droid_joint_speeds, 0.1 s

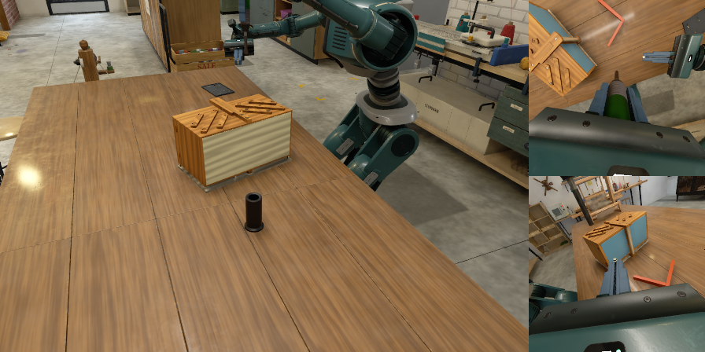R joints 47 60 -53 106 -42 49 -68, 446 -117 977, 9 96 -25, 99 -12 -7, 2. L joints 119 7 -86 76 -63 104 53, 425 -22 1144, 0 0 -100, -34 -94 0, 31. Torso joints 348. Base. Camera 505 1301 1373, -9 -84 -53, -99 11 0

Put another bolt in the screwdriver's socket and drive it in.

[-0.11, -0.16, 0.06, 0.31, 0.04, -0.41, -0.14, 1.00, 0.04, -0.40, 0.01, -0.49, -0.01, 0.05, -0.07, 0.99, 0.001, 0.000, 0.000, 0.00]
